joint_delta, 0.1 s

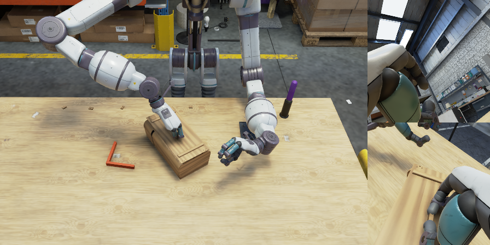R joints 79 56 -109 126 30 -40 72, 468 -91 123, -13 18 -98, 89 46 -3, 3, tips 24 40 133, 27 72 136, 9 56 79. L joints 14 11 -1 86 120 -56 -99, 657 88 170, 53 -77 -34, -19 28 -94, 12, tips 24 -35 133, 26 -81 135, 8 -55 93. Torso joints 566. Base. Camera 1461 -71 1260, -68 1 -73, 0 100 1

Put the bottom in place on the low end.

R490504504500484505506497t501509496i502490495m500499501 L500500500500500500500499t500500500i500500500m500501500 B500500500
